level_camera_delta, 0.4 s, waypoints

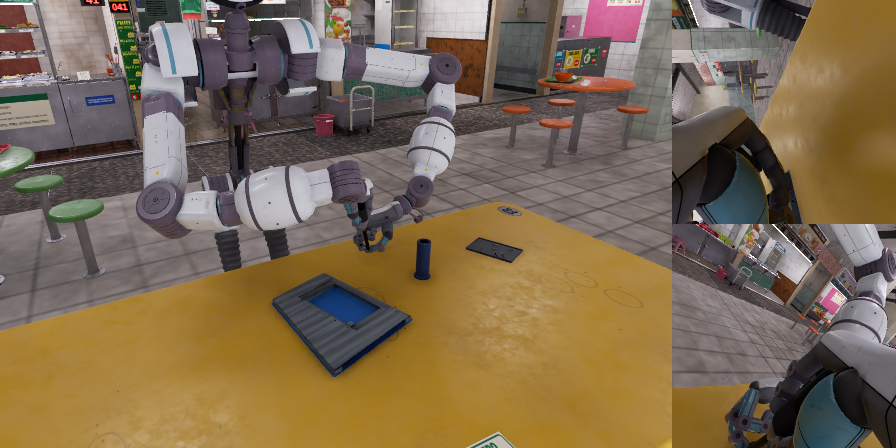R 57 524 1186, 13 94 32, 31 -34 89, 24, tips 21 30 153, 34 73 154, 8 77 154. L 80 652 1224, -28 54 -79, 94 0 -33, 0, tips 24 -50 133, 28 -66 135, 9 -55 81. Base. Camera 1458, -1 42 91, 100 3 0

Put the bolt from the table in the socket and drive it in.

R498500498500500500485t504530491i497484493m499481490 L500499500t500496498i500503499m500500500 B500500500
